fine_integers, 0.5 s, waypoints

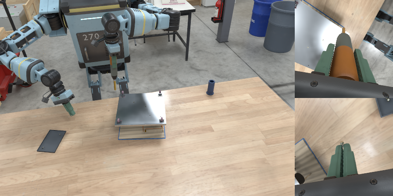R 474 -195 122, 31 30 -90, -44 -80 -42, 2. L 416 54 352, -8 -7 -99, -98 -19 9, 34. Base. Camera 1445 56 927, -77 12 -62, 18 98 -4
47448,-19537,12218,-26464,7143,-3210,189,41606,5351,35196,23422,-19307,-246,3427,0,0,0

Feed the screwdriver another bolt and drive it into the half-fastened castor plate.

44697,-12084,16364,-25941,-5237,-8061,0,48856,1471,36086,21143,-17472,-537,89,13,8,0
